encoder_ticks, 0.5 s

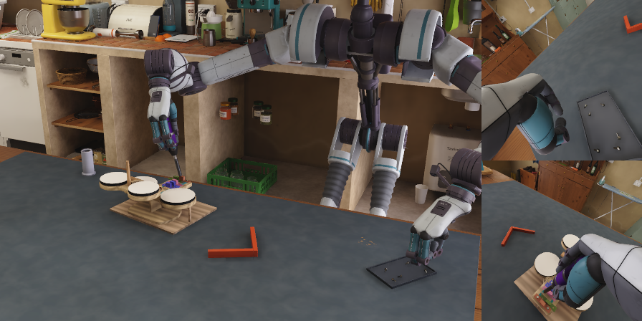R joints 48 66 -6 111 76 -78 18, 651 -428 968, -14 20 -97, 98 18 -10, 25, tips 22 36 152, 33 81 154, 9 82 153. L joints 72 59 -47 96 66 -56 3, 781 362 830, 0 0 -100, -91 42 0, 0, tips 24 -44 134, 27 -72 136, 9 -54 93. Torso joints 420. Base. Camera 2017 472 1547, -84 -41 -37, -44 90 0
2594,2793,1976,3311,2909,1158,2251,25,22,36,152,33,81,154,9,82,153,2865,2715,1519,3140,2800,1408,2084,0,24,-44,134,27,-72,136,9,-54,93,420,0,0,2048

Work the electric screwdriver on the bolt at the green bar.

2668,2780,1897,3373,2713,1005,2664,10,24,63,143,31,71,151,8,68,147,2865,2716,1519,3140,2800,1408,2083,0,24,-44,134,27,-72,136,9,-54,93,420,0,0,2048
